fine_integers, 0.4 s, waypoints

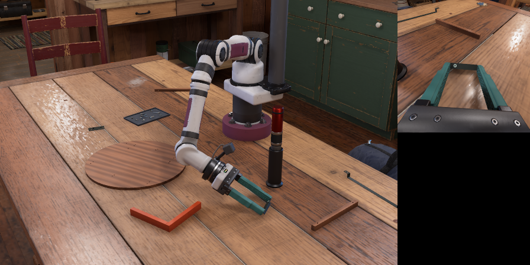R 250 431 778, -53 72 -46, 81 59 0, 55. Camera 964 1347 1509, -45 -79 -41, -86 50 -2
25046,43076,77753,-9473,-18674,-5771,5496

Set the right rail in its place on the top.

25058,43045,77550,-9420,-18337,-6015,4498
